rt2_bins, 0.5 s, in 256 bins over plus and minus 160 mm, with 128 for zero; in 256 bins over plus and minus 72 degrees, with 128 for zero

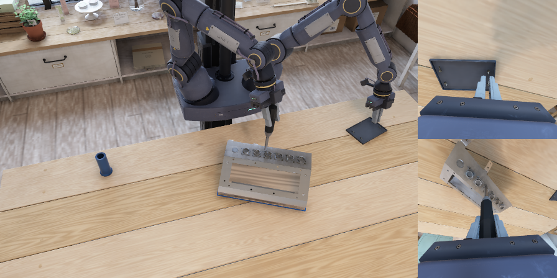R 479 1 279, 34 16 -93, -43 90 0, 28. L 374 553 32, 21 4 -98, -21 98 0, 7. Base. Camera 1204 -411 1092, -64 17 -75, 27 96 -1

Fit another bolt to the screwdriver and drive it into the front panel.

0 128 128 123 128 128 128 255 128 128 128 128 128 128 235 128 128 128
